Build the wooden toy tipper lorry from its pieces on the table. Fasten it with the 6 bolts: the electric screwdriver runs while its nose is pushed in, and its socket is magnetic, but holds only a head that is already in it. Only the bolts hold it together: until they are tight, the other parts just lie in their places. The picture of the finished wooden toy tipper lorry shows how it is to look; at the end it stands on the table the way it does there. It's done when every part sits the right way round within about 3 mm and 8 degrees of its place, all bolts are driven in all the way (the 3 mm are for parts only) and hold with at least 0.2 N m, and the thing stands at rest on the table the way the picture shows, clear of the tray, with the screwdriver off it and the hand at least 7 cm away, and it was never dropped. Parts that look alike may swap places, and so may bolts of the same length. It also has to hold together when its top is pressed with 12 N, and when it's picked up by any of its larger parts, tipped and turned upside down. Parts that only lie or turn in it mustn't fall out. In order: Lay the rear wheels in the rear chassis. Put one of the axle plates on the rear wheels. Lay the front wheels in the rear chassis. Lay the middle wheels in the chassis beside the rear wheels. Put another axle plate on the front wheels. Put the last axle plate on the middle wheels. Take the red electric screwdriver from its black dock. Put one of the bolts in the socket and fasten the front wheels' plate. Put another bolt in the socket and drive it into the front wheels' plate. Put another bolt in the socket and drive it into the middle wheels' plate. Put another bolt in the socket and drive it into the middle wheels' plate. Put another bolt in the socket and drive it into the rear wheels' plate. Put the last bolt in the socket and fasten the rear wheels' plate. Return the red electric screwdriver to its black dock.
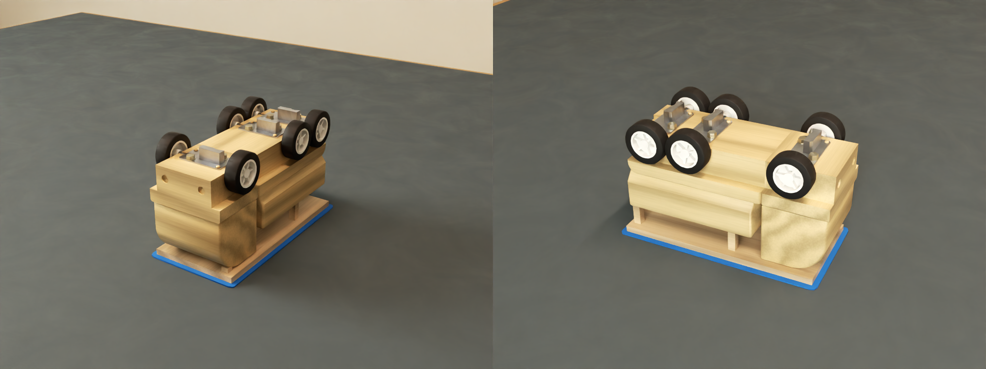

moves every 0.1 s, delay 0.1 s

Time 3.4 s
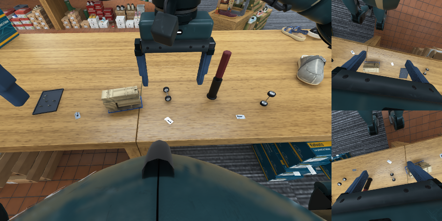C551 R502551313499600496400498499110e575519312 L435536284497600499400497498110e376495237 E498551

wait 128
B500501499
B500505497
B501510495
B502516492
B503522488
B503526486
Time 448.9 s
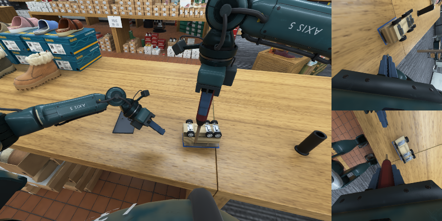C542 R525561322498600502538498593029e591521289 L496608338574565484537441428002e395565303 E513542

L521497481525524486500
L521497481526522486500
L522498482525520486500
L523498482524519487500
L524498485520515489500
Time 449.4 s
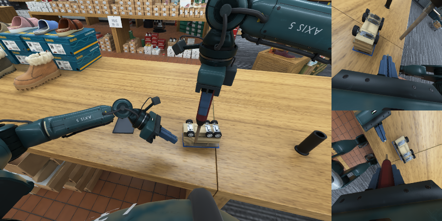C542 R525561322498600503538498593029e591521289 L509606328582553479488479403002e398573301 E513542

L523498488514510492500
L522498491508505496500e513505507
L521499493503502498500
L515498496
L508499498
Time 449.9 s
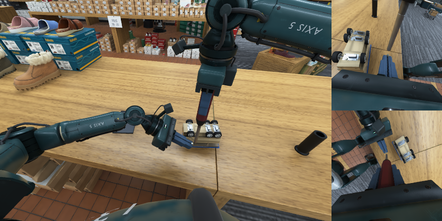C542 R525561322499600502538498593029e591521289 L521605323585548477474500403002e405578303 E513542

hold
hold
L500499500
hold
L500500500
hold
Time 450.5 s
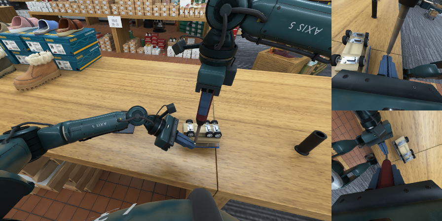C542 R525561322498600503538498593029e591521289 L523604323585548477474500403002e406578304 E513542

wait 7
R500500500
R500501500
R500502499
R499503499
R499503499
R500503500
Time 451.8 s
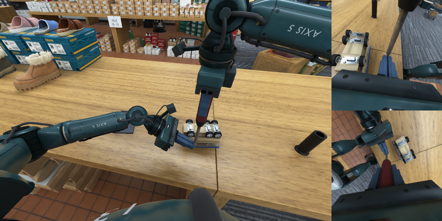C542 R525562322498600503538498593029e591521289 L523604323585548477474500403002e406578304 E513542

R501502500
hold
R500500501
hold
hold
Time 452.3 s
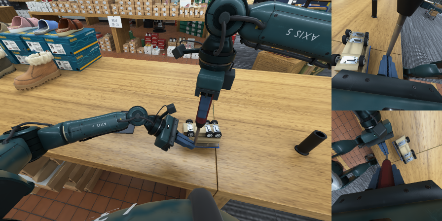C542 R525563322498600502538499593029e591522289 L522605323585548477474500403002e407578304 E513542

R499500499
R499500498
R499500498
R501500498
R502500499
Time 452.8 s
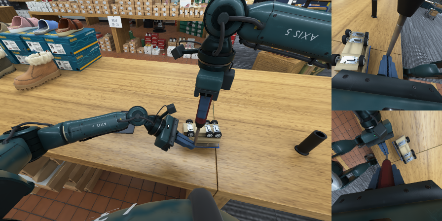C542 R525563322499600503538498593029e591522289 L522605322584548477474500403002e407578304 E513542

R502500500
R502500501
R500500501
R499500501
hold
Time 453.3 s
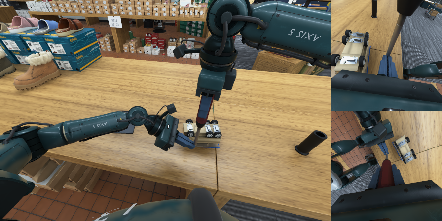C542 R526563322498600503538498593029e592522289 L523605323585548477474500403002e407578304 E513542

hold
hold
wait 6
R500500500500502500500
R500500500500506500500
R500499500500511500500
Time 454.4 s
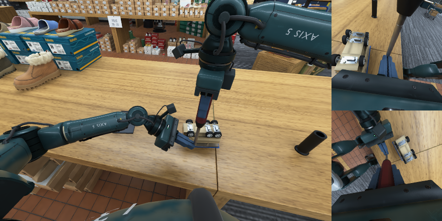C542 R525563322498600502540499592029e591522289 L523605323585548477474500403002e407578304 E513542

R500499499500517500500
R500500499500522500500
R499500500500525500500
R499500500500526500500
R500499500500525500500
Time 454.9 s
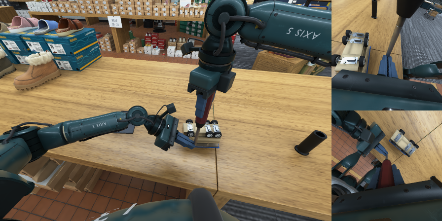C542 R526563321500600503572498570029e591521289 L523604323585548477474500403002e406578304 E513542

R500499500500524500500
R500499500500525500500
R499499500500526500500
R500499500500525500500
R500499500500524500500e499492498
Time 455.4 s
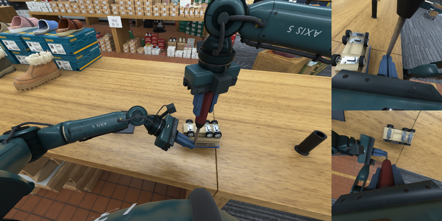C542 R526563321501600502596498528029e591519288 L523604323585548477474500403002e407578304 E513542

R500499500500524500500
R500499500501521499500
R500499500501515499500
R500499500500509500500
R500500500500503500500
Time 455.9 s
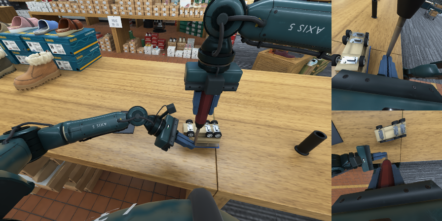C542 R525563320502600502600498491029e591516287 L523605323585548477474500403002e407578304 E513542

R500500500500499500500
R500500500501497499500
hold
R500499500500499500500
R500499500500499500500
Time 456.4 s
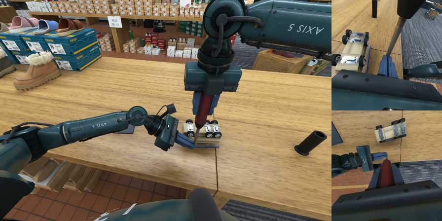C542 R525564320503600502600498492029e591516287 L523605323585548477474500403002e407578304 E513542

hold
hold
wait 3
L500500500501500500514
L500500500501500500508
hold
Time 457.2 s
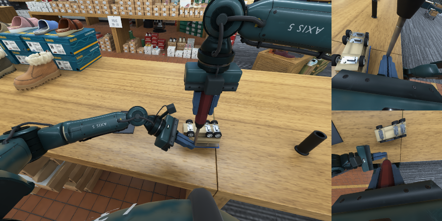C542 R525563320503600502600497493029e591516288 L523605323585548478474500403002e406578304 E513542

hold
R500498500 L497501501
R500495500 L491502502
R500491500 L489502502
R500490500 L494501501
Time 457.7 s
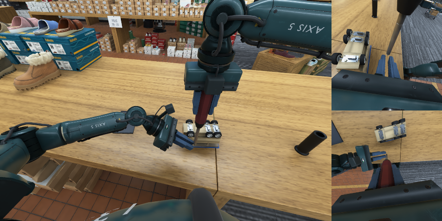C542 R525563320503600502600498493029e591516287 L521605323585548478474500403009e405578303 E513542

R500492500
hold
hold
hold
R500499500
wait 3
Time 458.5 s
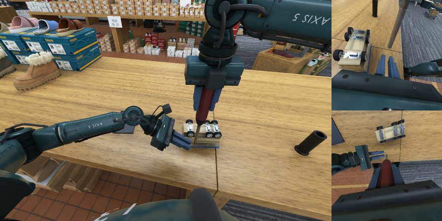C542 R525560320503600502600498493029e591514287 L519605323585548478474501403009e404578303 E513542

hold
hold
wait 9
L499500500
R501497500 L496501501
R503495502 L491501502500501501503
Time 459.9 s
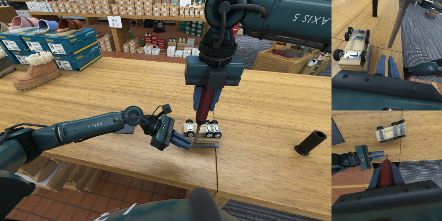C542 R525560320503600502600497493029e590514287 L519605323585548478474501403009e404578303 E513542

R508494508 L483501506502501503503
R514495516 L475500512505502505496
R522498524 L468499518508504509500
R529501531 L463499524511505513500
R533503533 L461499528513505517500
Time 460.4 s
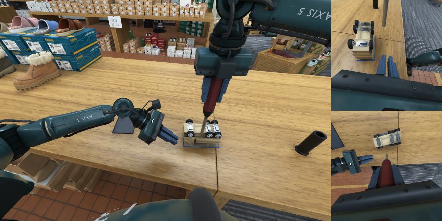C542 R533558329502600502600498493029e592515286 L506605330578559479469507405007e399573301 E513542

R533503532 L460498531513505519500
R529507528 L459498531513505520500
R523510523 L458499530512504521500
R514512515 L458501530510503521500
R506512507 L460502531509502521500
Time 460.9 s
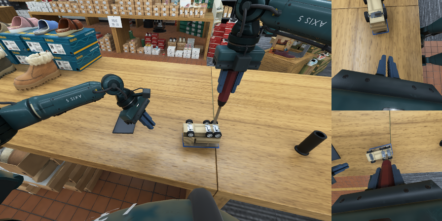C542 R549563344502600502600498493029e594520287 L484604347549587491457515411007e395562304 E513542

R502509502 L461503532509501522500
R500505500 L460503532508500522500
L459504531507499522500
L459505530506498523500e510489510
L459507529504496523500
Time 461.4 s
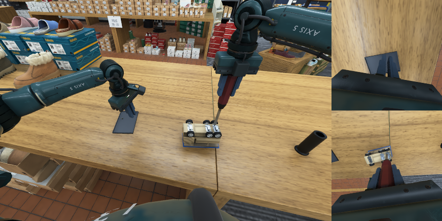C542 R550566345502600502600498493029e595522287 L462606364509599505451509413007e398555309 E513542

R500500500 L460508529503495522500
R500500500 L466511526503496519500
L472514521502496515500
L482517513502497510500
L491518506501498506500
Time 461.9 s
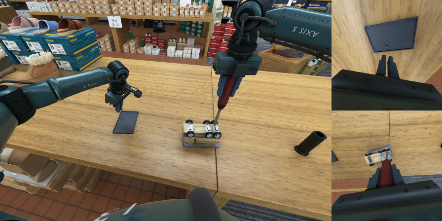C542 R550567345502600502600498493029e595522287 L443612378474596508458497409007e405553314 E513542

L497515502
L500509501
L500505500
hold
hold
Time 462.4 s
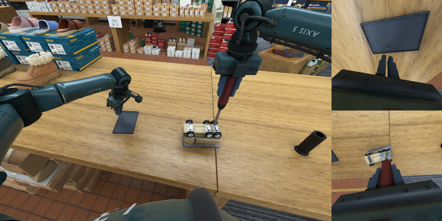C542 R550567345502600502600498493029e595522287 L442617379471595509459496409007e408556315 E513542

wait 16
R499500500
R500501500
R500502500
R500502500
R500502499
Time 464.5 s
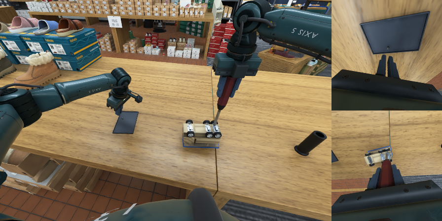C542 R550568345502600502600498493029e595522287 L442617379471595509459496409007e408556315 E513542

R500502500
hold
hold
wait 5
R500503500
R500507500
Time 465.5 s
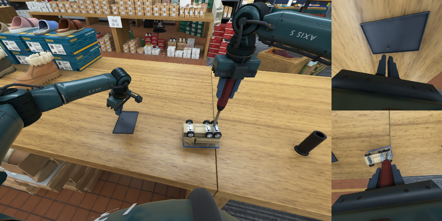C542 R550569345502600502600498493029e595523287 L442617379471595509459496409007e408556315 E513542

R500509500
R500509500
hold
hold
hold
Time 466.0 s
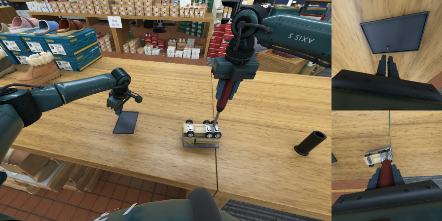C542 R550570345503600503600498493029e595524288 L442617379471595509459496409007e408556315 E513542

hold
hold
hold
hold
hold
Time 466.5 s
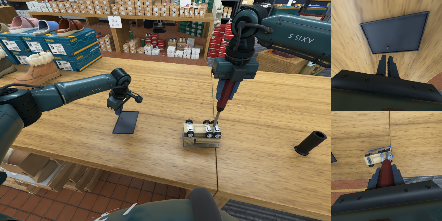C542 R550570345503600502600498493029e595524288 L442617379471595509459496409007e408556315 E513542

hold
hold
hold
R501506500
R501507500
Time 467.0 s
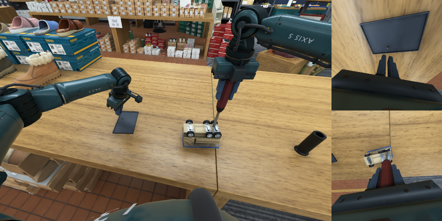C542 R550570345503600502600498493029e595524288 L442617379471595509459496409007e408556315 E513542

hold
R500506500
hold
R500506500
hold
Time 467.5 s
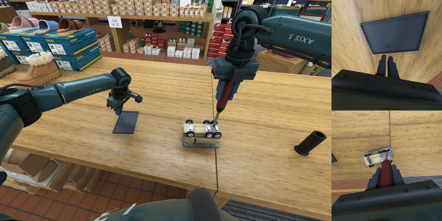C542 R550571345502600503600498493029e595524288 L442617379471595509459496409007e408556315 E513542

R500507500
hold
hold
hold
hold
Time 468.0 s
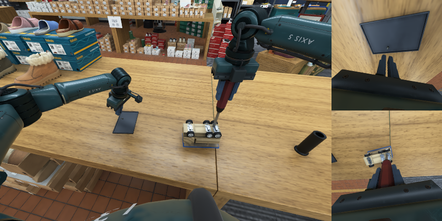C542 R550571345502600503600498493029e595524288 L442617379471595509459496409007e408556315 E513542

hold
hold
hold
R500507500
hold
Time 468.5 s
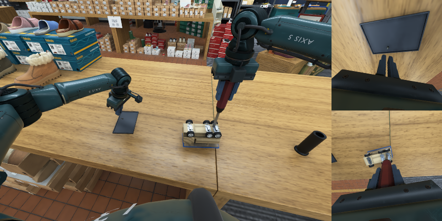C542 R550571345502600503600498493029e595524288 L442617379471595509459496409007e408556315 E513542

hold
hold
hold
hold
Re502523503
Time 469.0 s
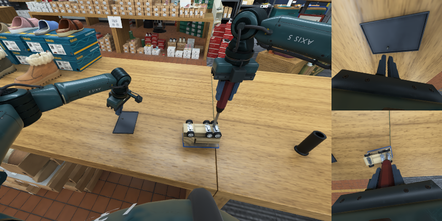C542 R550571345503600503600498493029e595524288 L442617379471595509459496409007e408556315 E513542

hold
hold
hold
hold
hold
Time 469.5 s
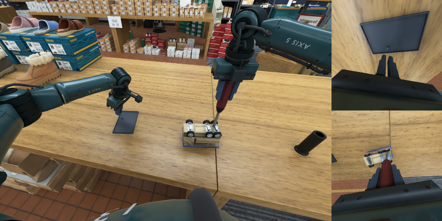C542 R550571345503600503600498493029e596529289 L442617379471595509459496409007e408556315 E513542

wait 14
R500506500 L501502501500501501500
R500504500 L501504501501502502500
R500502500 L501508501501503503500
R500499500 L501511501502503503500
R500494500 L502513501502503503500
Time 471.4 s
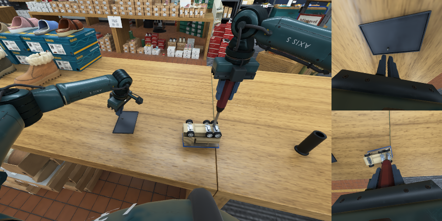C542 R550570345503600503600498493029e595529289 L442619379468594511456496410007e408556315 E513542

R501489500 L501513500501503503500
R499482498500498500500 L500511500
R496480495500494500500 L500508500
R491482491500488500500 L500505500
R486485486500480500500 L500502499501500500493
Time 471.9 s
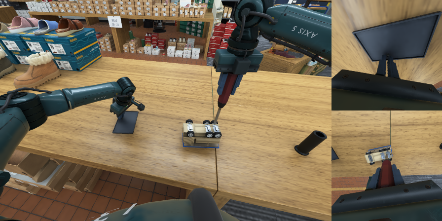C542 R549564344502600502600498498029e595525288 L443625379465593514453496412007e410559315 E513542

R482489482500473500500e499493499
R480493479499469500500e499488497 L499501500
R480497478499468500500
R480499478500469500500 L500501500
R479502478500469500500
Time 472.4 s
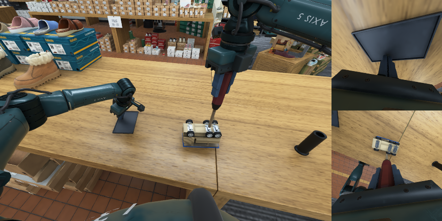C542 R539559335501600503588498547029e594521288 L443625379465593515453496412001e410559315 E513542

R478503477499468500500
R480503479499470500500
R483503482500474501500
R488503487500481501500
R492502491500488500500
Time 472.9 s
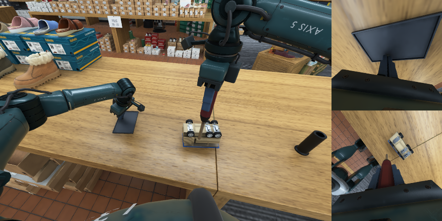C542 R528560324499600502548498587029e592523289 L443625379465593514453496412002e410559315 E513542

R495500496500493500500
R498500499
hold
R500499500
hold
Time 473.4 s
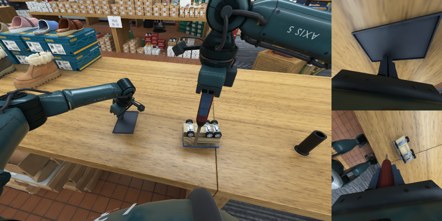C542 R525561322498600502537499593029e591524290 L443625379465593514453496412002e410559315 E513542

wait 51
L500498500
L500493499
L502485498500500499500
L506480496499500497500
L514478490499501492500
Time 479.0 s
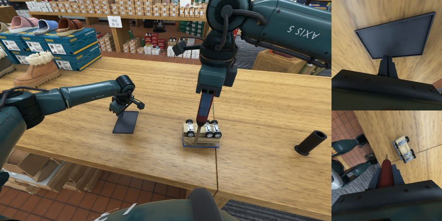C542 R525561322498600502537499593029e591523290 L443621378467593514453497412002e409558315 E513542

L522479484499502488500
L529484479498502485500
L535490475496502482500
L539493472495502480500
L541492470495501479500
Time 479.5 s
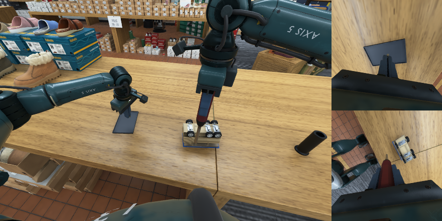C542 R525561322498600502537499593029e591523290 L458612368493599511450506413002e403556312 E513542

L542493469494500478500
L542493469493499479500
L540493469493499480500e495505495
L538494470492498481500
L538494470491497481500
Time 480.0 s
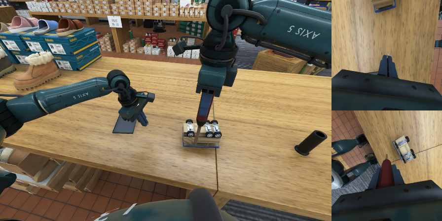C542 R526561322498600502537499593029e591523290 L480608350532595499455514412002e398558308 E513542

L540495469490497480500
L541495468488496480500
L542495468487495481500
L541496469487495482500
L540498471488495484500
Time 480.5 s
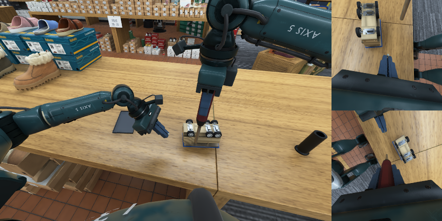C542 R525561322498600502537499593029e591523290 L502605333564575484467508406002e399566306 E513542

L538498476490495488500
L536498480493497491500
L528499487496499495500
L520499493
L512499497
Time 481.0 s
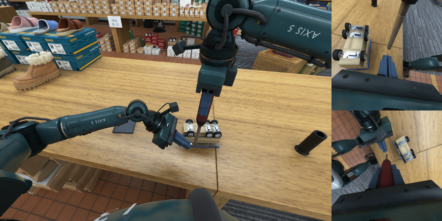C542 R525561322498600502537499593029e591523290 L520605322577560478473499404002e407575306 E513542

L506499499
hold
hold
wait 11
R500500500
R500501499
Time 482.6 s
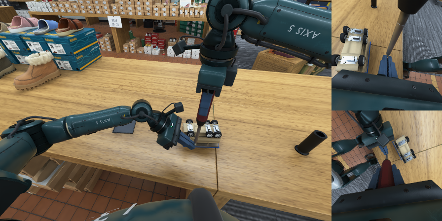C542 R525561322498600502537499593029e591523290 L523604322577561479473500404002e409576308 E513542

R500502499
R500502500
R500503500
R500503500e501498499
hold
